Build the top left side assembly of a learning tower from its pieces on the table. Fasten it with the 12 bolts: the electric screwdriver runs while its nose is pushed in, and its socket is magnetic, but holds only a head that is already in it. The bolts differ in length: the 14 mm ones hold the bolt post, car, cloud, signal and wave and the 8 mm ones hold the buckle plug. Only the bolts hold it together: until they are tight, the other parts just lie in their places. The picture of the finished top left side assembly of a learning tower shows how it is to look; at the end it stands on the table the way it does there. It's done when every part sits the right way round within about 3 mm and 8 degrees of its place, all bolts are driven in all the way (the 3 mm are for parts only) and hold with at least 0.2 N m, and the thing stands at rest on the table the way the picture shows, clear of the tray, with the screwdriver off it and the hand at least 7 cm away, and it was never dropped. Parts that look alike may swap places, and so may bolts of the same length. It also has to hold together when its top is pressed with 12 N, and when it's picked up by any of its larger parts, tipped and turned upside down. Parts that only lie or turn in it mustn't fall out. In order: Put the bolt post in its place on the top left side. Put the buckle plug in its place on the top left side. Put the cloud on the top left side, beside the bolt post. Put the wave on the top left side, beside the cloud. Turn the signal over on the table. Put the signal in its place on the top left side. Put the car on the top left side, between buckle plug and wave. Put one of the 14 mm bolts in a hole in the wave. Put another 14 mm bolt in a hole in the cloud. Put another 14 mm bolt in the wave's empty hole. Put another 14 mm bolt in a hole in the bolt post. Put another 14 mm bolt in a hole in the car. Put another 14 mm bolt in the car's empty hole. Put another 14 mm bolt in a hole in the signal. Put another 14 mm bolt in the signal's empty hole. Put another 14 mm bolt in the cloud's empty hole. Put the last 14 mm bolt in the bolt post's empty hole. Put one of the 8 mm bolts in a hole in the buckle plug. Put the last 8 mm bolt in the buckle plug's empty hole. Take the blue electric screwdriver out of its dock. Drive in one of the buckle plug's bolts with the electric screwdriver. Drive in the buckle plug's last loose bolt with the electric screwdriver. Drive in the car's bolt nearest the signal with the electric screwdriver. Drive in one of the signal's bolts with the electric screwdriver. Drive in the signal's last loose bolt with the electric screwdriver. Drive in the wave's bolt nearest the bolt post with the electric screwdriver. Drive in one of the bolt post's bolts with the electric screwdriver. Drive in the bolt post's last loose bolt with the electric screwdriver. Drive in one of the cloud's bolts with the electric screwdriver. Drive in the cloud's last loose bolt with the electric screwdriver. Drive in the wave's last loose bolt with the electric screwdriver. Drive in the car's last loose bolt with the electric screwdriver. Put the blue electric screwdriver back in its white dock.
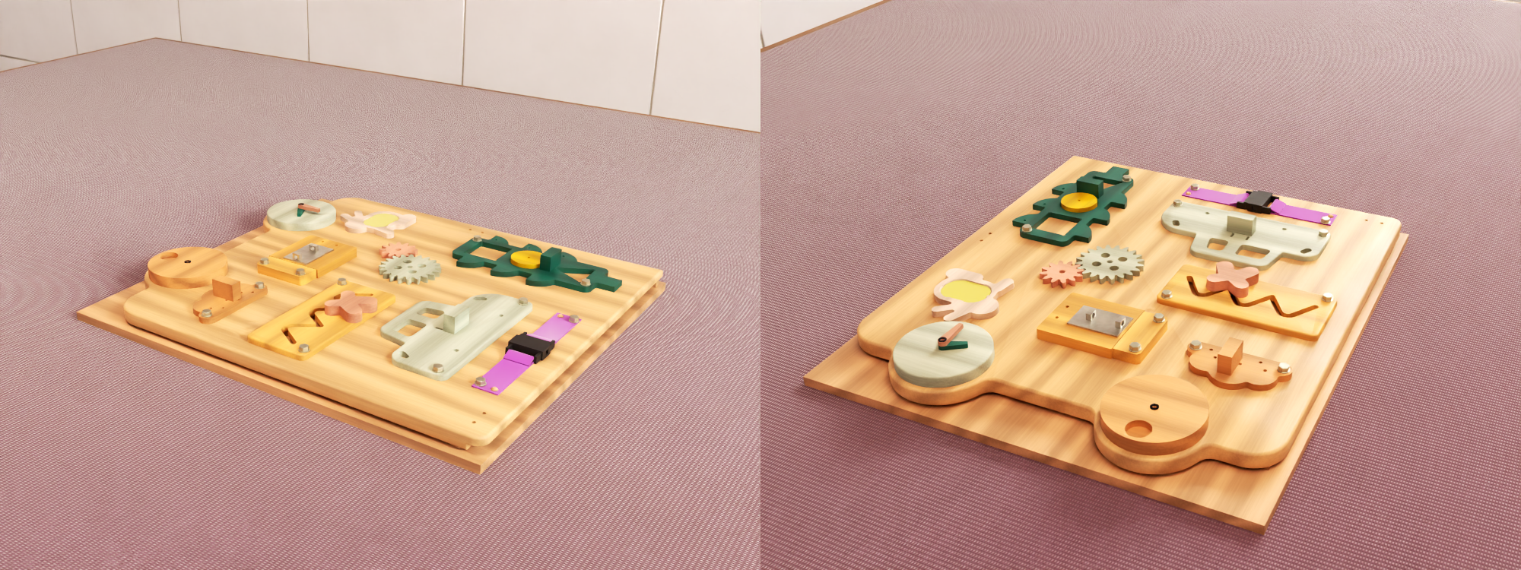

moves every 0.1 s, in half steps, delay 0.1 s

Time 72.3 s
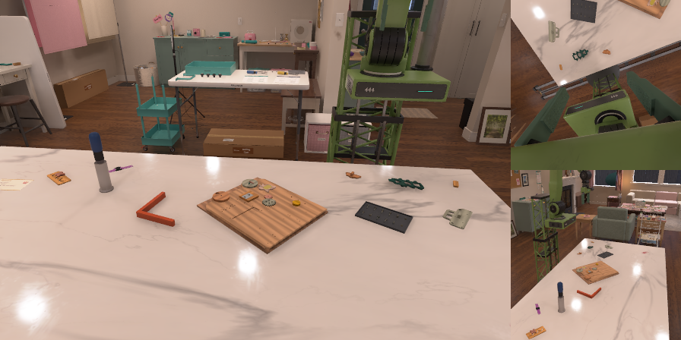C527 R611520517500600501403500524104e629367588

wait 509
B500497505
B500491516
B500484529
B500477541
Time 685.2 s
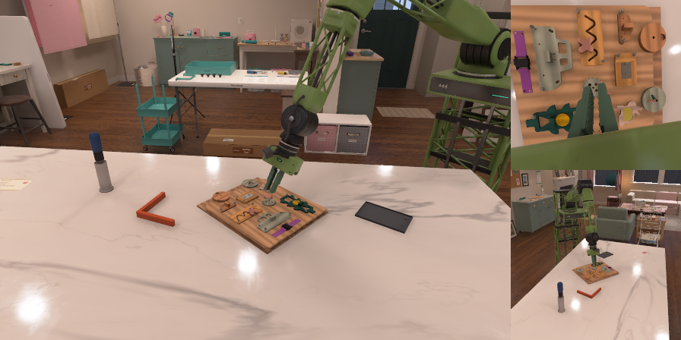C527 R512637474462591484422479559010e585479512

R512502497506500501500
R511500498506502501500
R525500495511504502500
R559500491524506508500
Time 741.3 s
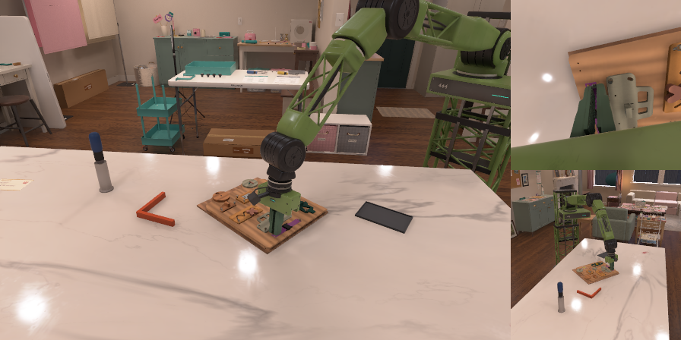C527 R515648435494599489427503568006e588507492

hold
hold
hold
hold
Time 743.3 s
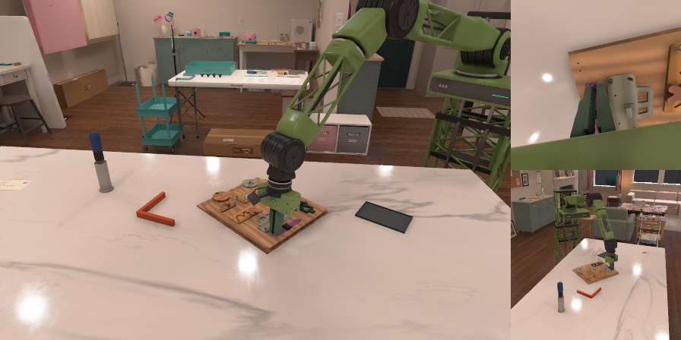C527 R515648435494599489427503568006e588507492

hold
R500502500
R500500500
hold
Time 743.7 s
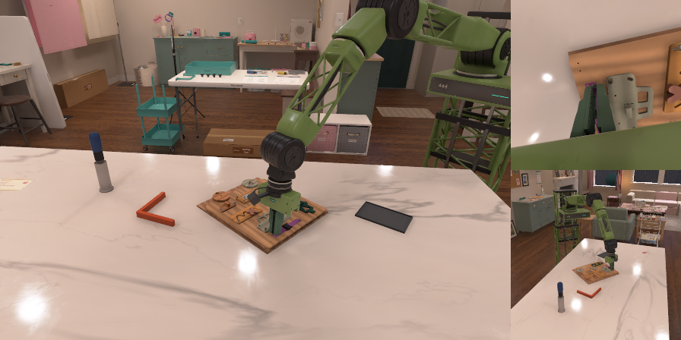C527 R515648435494599489427503568006e588507492

R500500500500500500514
R500500500500500500504
R500498500
R502496499
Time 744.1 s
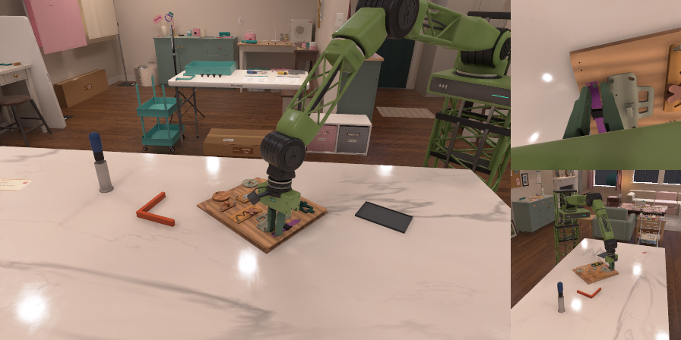C527 R515648435494599489427503568010e588507492

R501484497
R499462498
R499448498500500500536
R499442498
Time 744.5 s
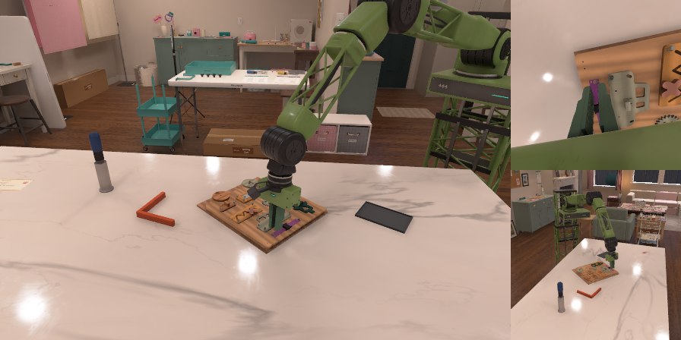C527 R515641435494599489427503568012e589501492

R498442497
R499456498
R500472500
R501488502
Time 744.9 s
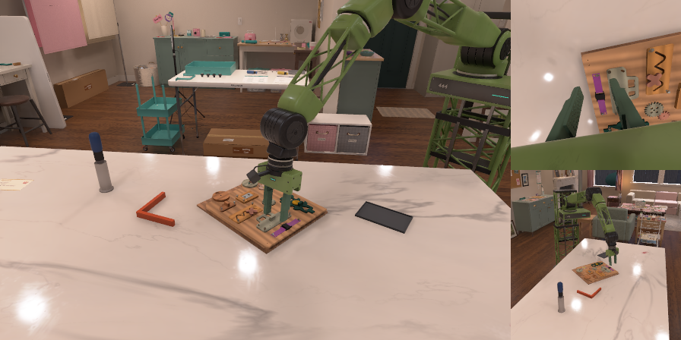C527 R515631434494599489427503568046e591494493

hold
hold
hold
hold
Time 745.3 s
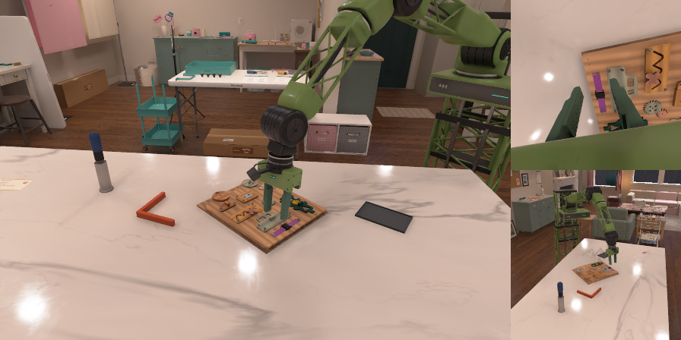C527 R515630434494599489427503568046e591494494

hold
hold
hold
hold
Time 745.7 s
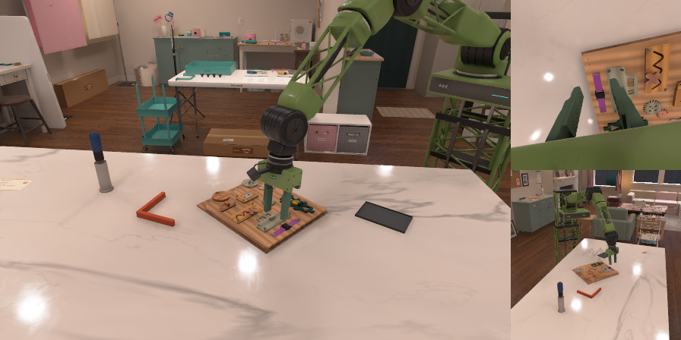C527 R515630434494599489427503568046e591494494

B502497499
B507492498
B515486497
B523479496
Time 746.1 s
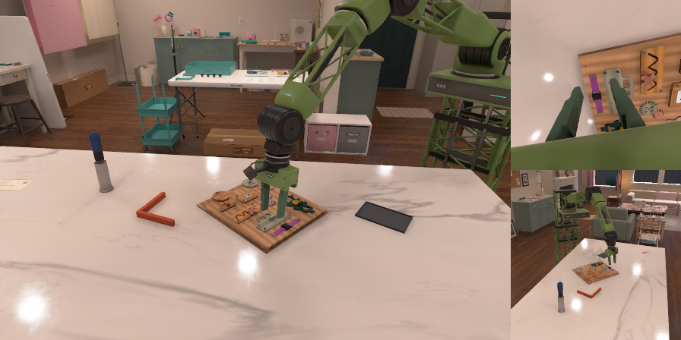C527 R509630436494599489427503568046e586494495

B529472494
B535466493
B540463492
B544460491
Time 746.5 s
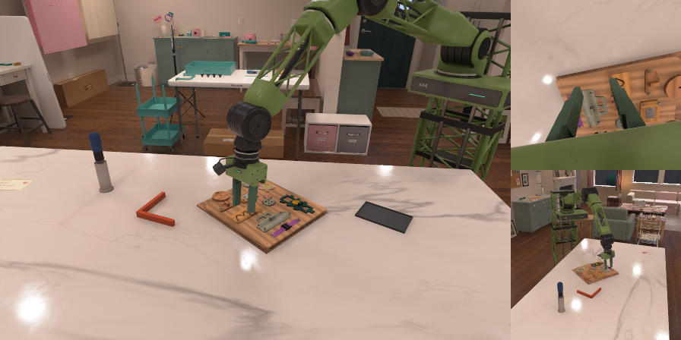C527 R486630443494599489428503570046e563494500

B547457491
B549455490
B551455490
B551456490
